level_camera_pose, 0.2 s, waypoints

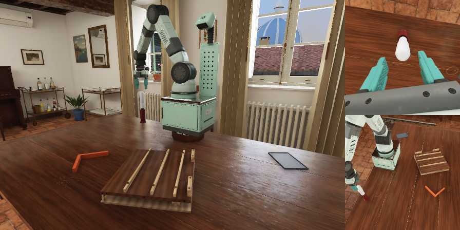R -229 136 1382, 0 100 2, 96 1 -27, 60. Camera 406, 0 24 97, 100 1 0
R443534595500600502596501473060

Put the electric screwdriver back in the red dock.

done
